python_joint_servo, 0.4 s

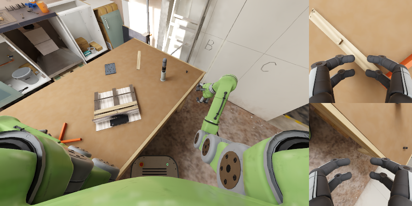R joints 23 26 -12 114 70 -139 38, 561 -321 830, 40 14 -91, 92 -2 40, 42, tips 18 -29 131, 18 29 131, -18 28 130, -18 -28 130. L joints 68 -7 61 58 33 -120 109, 235 669 803, -3 28 -96, 75 -63 -20, 25, tips 18 21 129, 18 -20 129, -18 -20 129, -18 19 129. Torso joints 619. Base. Head 0 58. Camera 101 1 1451, 53 0 -85, 0 -100 0
right.servo_j([0.397, 0.455, -0.213, 1.991, 1.229, -2.419, 0.665])
right.gripper.move(0.042)
right.move_thumb(0.018, -0.029, 0.131)
right.move_index(0.018, 0.029, 0.131)
right.move_middle(-0.018, 0.028, 0.130)
right.move_ring(-0.018, -0.028, 0.130)
left.servo_j([1.190, -0.128, 1.061, 1.013, 0.577, -2.086, 1.908])
left.gripper.move(0.025)
left.move_thumb(0.018, 0.021, 0.129)
left.move_index(0.018, -0.020, 0.129)
left.move_middle(-0.018, -0.020, 0.129)
left.move_ring(-0.018, 0.019, 0.129)
torso.move(0.619)
base.move(0.000, 0.000, 0.000)
head.move(0.000, 1.011)

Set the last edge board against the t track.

right.servo_j([0.396, 0.460, -0.209, 1.995, 1.249, -2.445, 0.688])
right.move_middle(-0.018, 0.029, 0.130)
right.move_ring(-0.018, -0.029, 0.130)
left.servo_j([1.225, 0.026, 0.990, 0.961, 0.693, -2.199, 1.233])
left.gripper.move(0.008)
left.move_thumb(0.018, 0.015, 0.129)
left.move_index(0.018, -0.014, 0.128)
left.move_middle(-0.018, -0.014, 0.128)
left.move_ring(-0.018, 0.014, 0.128)
torso.move(0.614)
